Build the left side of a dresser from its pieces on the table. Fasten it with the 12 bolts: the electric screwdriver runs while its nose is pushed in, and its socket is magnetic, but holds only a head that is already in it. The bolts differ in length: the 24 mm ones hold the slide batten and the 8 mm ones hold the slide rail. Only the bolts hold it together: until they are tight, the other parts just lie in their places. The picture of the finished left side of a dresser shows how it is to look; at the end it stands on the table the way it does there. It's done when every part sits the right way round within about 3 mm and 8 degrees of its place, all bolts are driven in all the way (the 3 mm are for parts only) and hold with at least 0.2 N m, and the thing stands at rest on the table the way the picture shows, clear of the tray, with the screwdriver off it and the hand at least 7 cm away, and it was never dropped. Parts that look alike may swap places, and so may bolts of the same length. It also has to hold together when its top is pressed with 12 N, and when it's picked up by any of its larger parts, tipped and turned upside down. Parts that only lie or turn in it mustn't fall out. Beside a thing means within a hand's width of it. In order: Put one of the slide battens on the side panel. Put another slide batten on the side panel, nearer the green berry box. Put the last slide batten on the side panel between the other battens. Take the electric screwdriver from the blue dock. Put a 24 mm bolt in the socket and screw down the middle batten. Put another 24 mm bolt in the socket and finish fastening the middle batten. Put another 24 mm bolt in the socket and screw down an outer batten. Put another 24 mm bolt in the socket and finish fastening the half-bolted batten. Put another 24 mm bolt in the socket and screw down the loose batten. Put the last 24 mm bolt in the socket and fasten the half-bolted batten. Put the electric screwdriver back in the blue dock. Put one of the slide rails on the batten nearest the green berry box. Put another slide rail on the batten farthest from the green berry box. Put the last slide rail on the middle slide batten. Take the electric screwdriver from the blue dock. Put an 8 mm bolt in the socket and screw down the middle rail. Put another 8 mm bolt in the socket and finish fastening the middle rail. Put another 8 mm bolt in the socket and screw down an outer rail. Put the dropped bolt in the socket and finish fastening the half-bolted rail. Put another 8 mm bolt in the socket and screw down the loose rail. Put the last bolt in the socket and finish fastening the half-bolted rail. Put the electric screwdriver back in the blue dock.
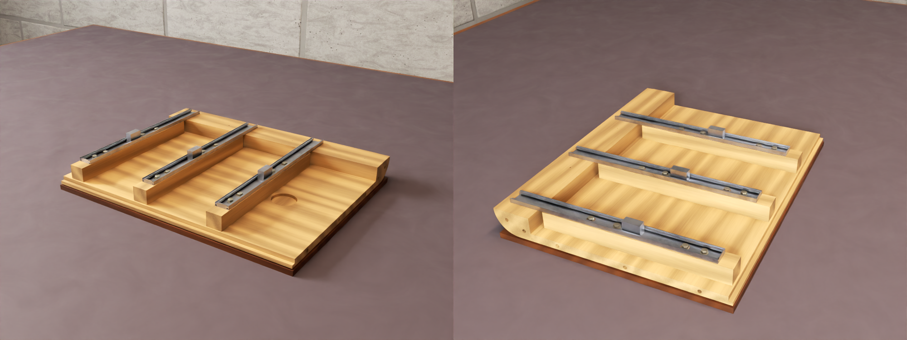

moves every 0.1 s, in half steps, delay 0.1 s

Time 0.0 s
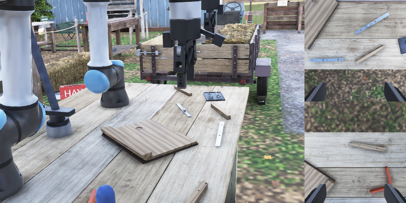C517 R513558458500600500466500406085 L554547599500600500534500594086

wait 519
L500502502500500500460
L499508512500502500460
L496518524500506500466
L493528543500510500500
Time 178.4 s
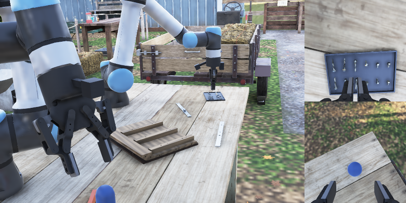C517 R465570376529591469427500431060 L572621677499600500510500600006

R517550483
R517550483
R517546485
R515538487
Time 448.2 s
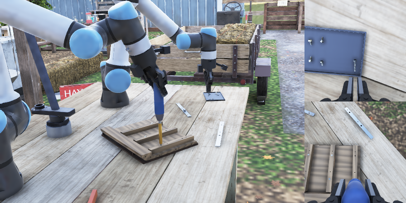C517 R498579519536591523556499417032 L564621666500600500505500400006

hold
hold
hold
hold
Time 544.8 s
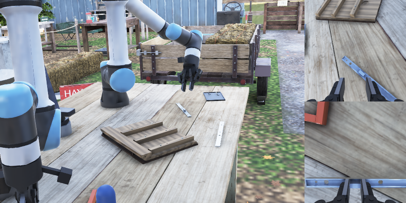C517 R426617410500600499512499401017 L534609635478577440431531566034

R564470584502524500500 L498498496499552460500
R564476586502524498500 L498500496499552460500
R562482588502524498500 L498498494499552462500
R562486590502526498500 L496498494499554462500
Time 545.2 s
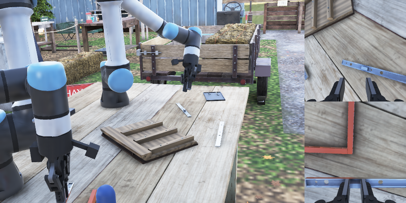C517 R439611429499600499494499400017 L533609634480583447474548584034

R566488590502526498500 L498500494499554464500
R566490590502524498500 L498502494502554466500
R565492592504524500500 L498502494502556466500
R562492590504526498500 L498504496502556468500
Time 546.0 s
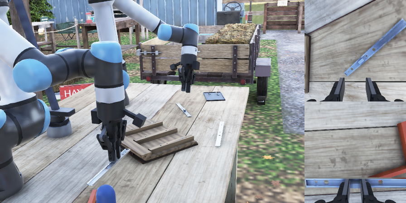C517 R465607465499600499459499409017 L532610632485591462563539568034

R562500590504524500500 L498508496504560474500
R564504588504524500500 L496506494504560474500
R564508588502526498500 L496508494504560476500
R562510588502526498500 L498510494504560478500
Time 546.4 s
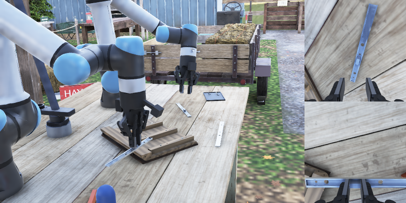C517 R479607484499600499443499418017 L531612631488595470592522531034

R563510592502524498500 L498512496505560480500
R565512592502524498500 L498512496505562482500
R564520590502524498500 L498514494507562483500
R560526582502524498500 L498514494507562483500
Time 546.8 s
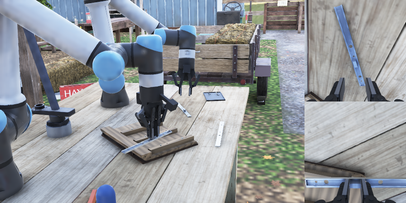C517 R493609503499600499428499431017 L531614630491597478599506486034

R553532574502522498500 L498514494507562483500
R545532563502518498500 L498514494507564485500
R533524544502512498500 L496516494507564487500
R522514527502506498500 L498516494509564489500
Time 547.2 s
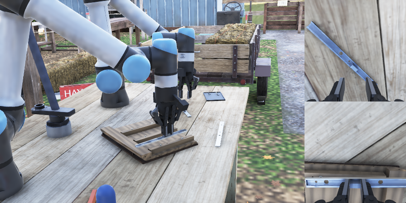C517 R504615519499600499418499443017 L530617629494599487581497442034

R511508511502504500500 L498516494509564489500
R502504504 L498516496509562491500
L498514496508556493500
L498512496508546495500
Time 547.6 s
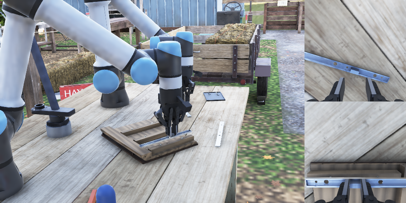C517 R507617523500600500416500446017 L530621628497600495544497410034

L498510498506532496500
L500506498504520498500
hold
L500500500500502500500
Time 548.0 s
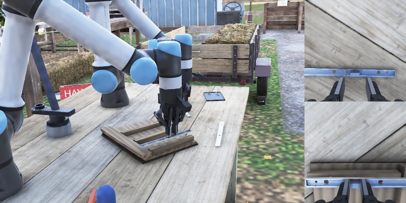C517 R507617523500600500416500446017 L529623627499600500519500402034

hold
hold
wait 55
R500502500
R498506502
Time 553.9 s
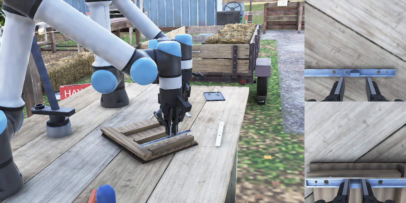C517 R507617523500600500416500446017 L529623627499600500518500402034

R496512504
R496518504
R498518504
R498514502
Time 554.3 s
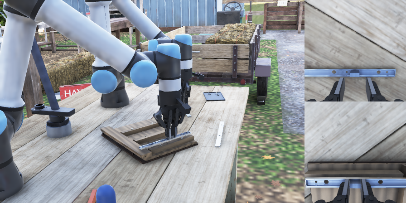C517 R507619523500600500416500446017 L529623627499600500518500402034

R498508500
R500506500
R500504500
R500504500
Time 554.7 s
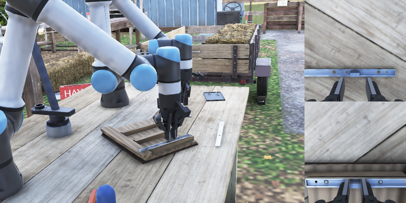C517 R506622523500600500416500446017 L529623627499600500518500402034

hold
hold
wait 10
R502502500500500500514
R502502500500500500506
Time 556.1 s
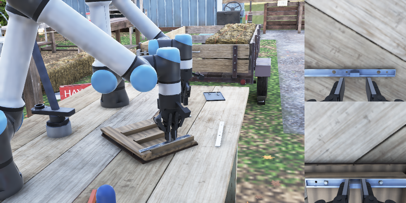C517 R506622523500600500416500446017 L529623627499600500518500402034

R500500500
hold
R500500500
R498502498
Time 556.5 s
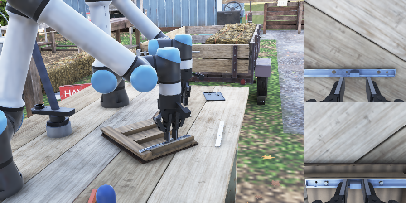C517 R506622523500600500416500446023 L529623627499600500518500402034

R496502496
R500502498
R504502502
R504502504
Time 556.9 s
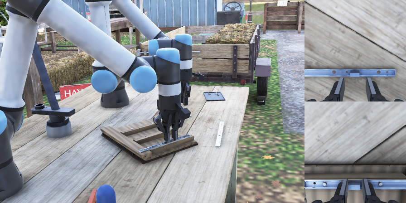C517 R506623523500600500416500446023 L529623627499600500518500402034

R504502504
R500502502
R494502502
R494502500
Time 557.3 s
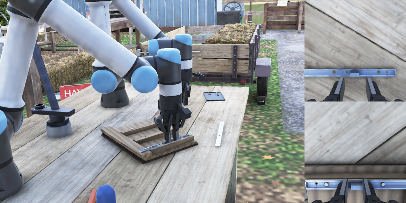C517 R507623524500600500416500446023 L529623627499600500518500402034

R500504498
R504502494
hold
R500502496
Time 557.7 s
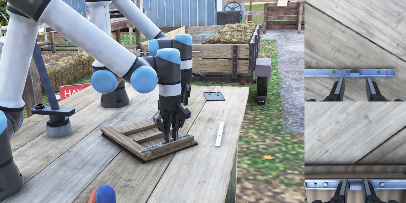C517 R507623523500600500416500446023 L529623627499600500518500402034

R496502498
R496502502
R496502506
R500502504
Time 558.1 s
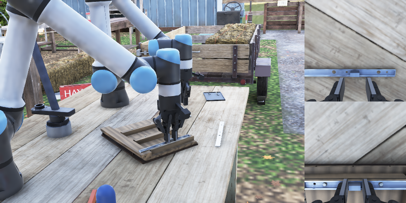C517 R506623523500600500416500446023 L529623627499600500518500402034

R502502500
hold
hold
hold
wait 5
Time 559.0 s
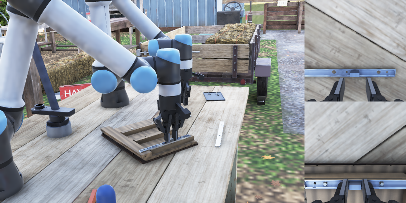C517 R506623523500600500416500446023 L529623627499600500518500402034

hold
hold
hold
hold
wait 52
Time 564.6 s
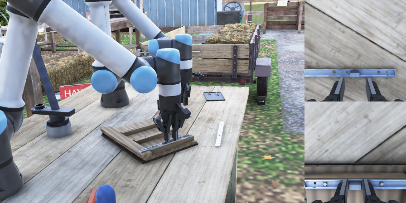C517 R506623523500600500416500446023 L529623627499600500518500402034

hold
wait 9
R502500500 L500506500
R502496500 L498514502
R500486500 L498524502
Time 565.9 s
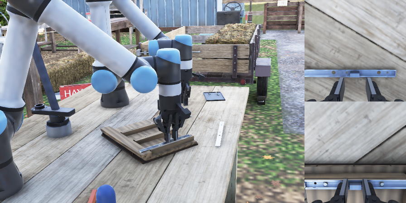C517 R506623523500600500416500446023 L529624627499600500518500402034

R500476500 L498532502
R500470500 L498530500
R500472500 L500518500500500498466
R502474500 L500508500
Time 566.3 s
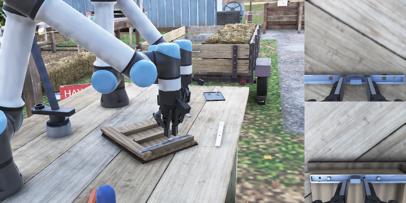C517 R506618523500600500416500446023 L529630627499600500518500402034

R502482500
R500492500
R500498500
hold
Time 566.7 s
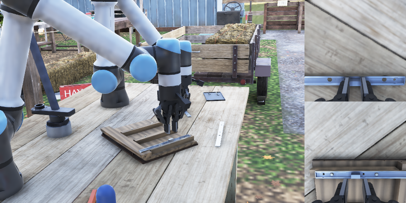C517 R507614523500600500416500446023 L529630627500600500518500402017

hold
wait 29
R500494500 L500496500
R498486500 L500488500
R498472500 L498474494500496500500
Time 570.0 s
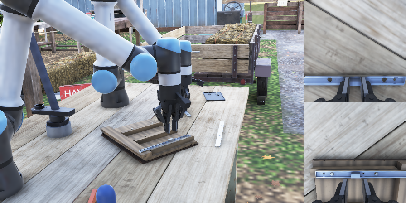C517 R507614523500600500416500446023 L529630627500600500518500402017

R500456500 L493458488500492500500
R502442500 L484446477500480502500
R500438500 L473442462500466502500
R500448500 L464444446500454500500
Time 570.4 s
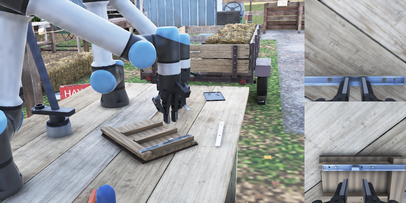C517 R506602523500600500416500446023 L525619622500600500533500406017

R500464500 L453450435500444500500
R500484500 L447464430498438502500
L443474424498434502500
L445482424498432502500
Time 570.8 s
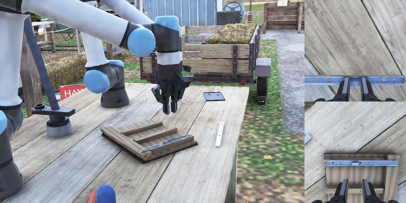C517 R506597523500600500416500446023 L514610607500600500571500430017

R500500500 L445484426498432502500
L443490426498432502500
L445494424498434500500
L444500422498434500500
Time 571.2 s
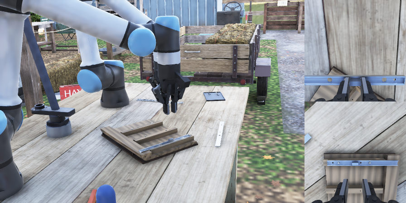C517 R506597523500600500416500446023 L501607591500600501597500474017

L442504420498432500500
L440514422498432502500
L443522424496434502500
L447530432496440502500
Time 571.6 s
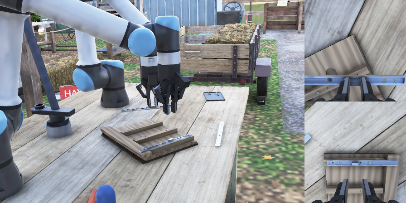C517 R506597523500600500416500446023 L490609577500600501598499519017

L456536439498448500500
L467534454498460500500
L478526471498474500500
L489516485496488500500
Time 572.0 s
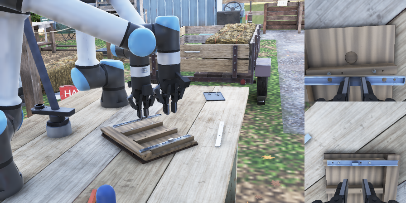C517 R506597523500600500416500446023 L481616565501600501586499552017

L496508494498496502500
hold
L502500500
hold
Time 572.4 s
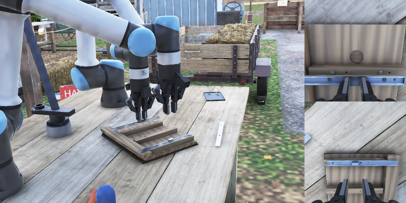C517 R506597523500600500416500446023 L480617564500600500584501555017

hold
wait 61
L500504500
L498510502500500498500
L496516504
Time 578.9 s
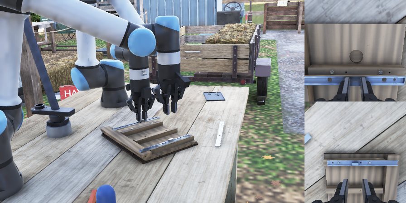C517 R506597523500600500416500446023 L481618564500600500584500555017

L496516504
L498512502
L498510500
hold
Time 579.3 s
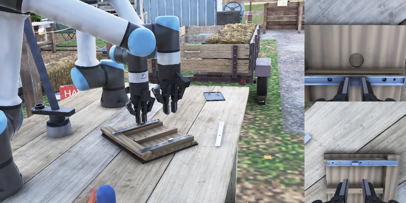C517 R506597523500600500416500446023 L480621565500600500584500555017

L500504500
L500504500
L500504500
hold
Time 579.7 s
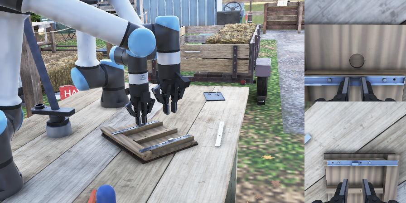C517 R506597523500600500416500446023 L480622564500600500584500555017

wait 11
L498502500502500500515
L498502500502500500506
L500502500500500500500
hold
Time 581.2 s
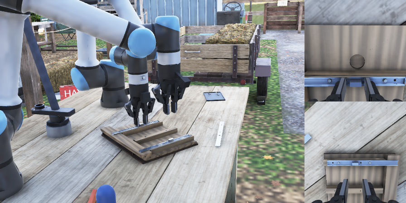C517 R506597523500600500416500446023 L479622565500600501584499555022

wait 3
L500502500
L498504500
L496504498
hold
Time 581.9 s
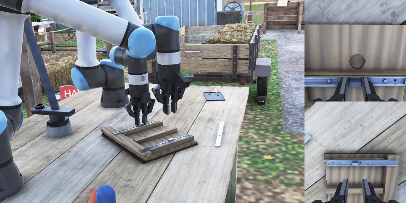C517 R506597523500600500416500446023 L479623564500600500584500555023

L500502500
L504502502
L506504504
L502502504
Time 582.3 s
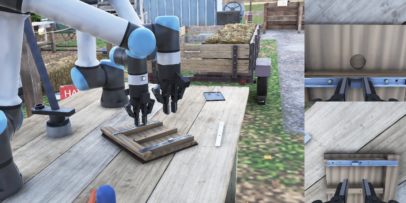C517 R506597523500600500416500446023 L479623564500600500584500555024

L498502504
L496502500
L498502498
L502502496
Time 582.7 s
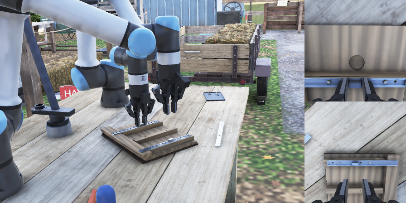C517 R506597523500600500416500446023 L479623565500600500584500555023

L504502496
L502502496
L496502498
L496502502
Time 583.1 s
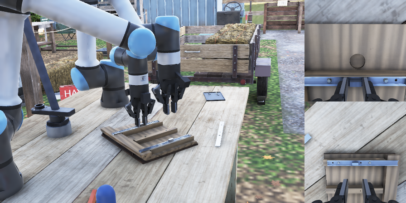C517 R506597523500600500416500446023 L480623564500600500584500555023

L498502506
hold
L502502502
L502502498
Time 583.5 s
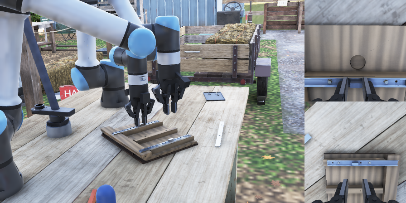C517 R506597523500600500416500446023 L479623565500600500584500555024

hold
hold
hold
hold
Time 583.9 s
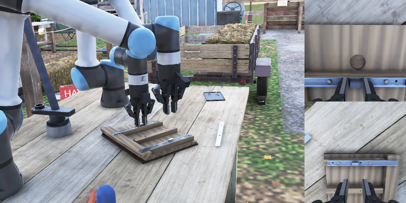C517 R506597523500600500416500446023 L479623564500600500584500555023

hold
hold
hold
hold
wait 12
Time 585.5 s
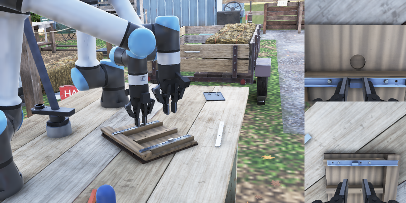C517 R506597523500600500416500446023 L479623564500600500584500555023

hold
hold
hold
hold
hold
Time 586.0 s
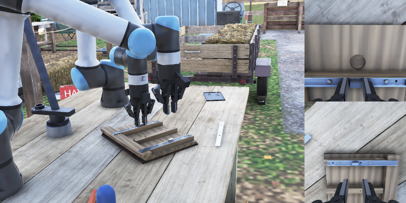C517 R506597523500600500416500446023 L479623564500600500584500555023

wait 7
L500498500
L500494500
L504484500
L508470501500502500500
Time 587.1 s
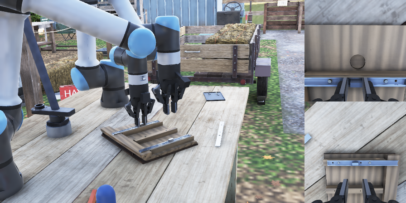C517 R506597523500600500416500446023 L479622564500600500584500555023

L520462503500506500519
L538462503502512500500
L558466504502518500500
L578476503502524500500
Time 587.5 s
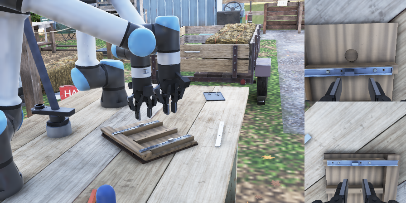C517 R506597523500600500416500446023 L486614565500600501587499549042

L588486504502528502500
L593494508504530502500
L597498509504530500500
L601502507502530498500
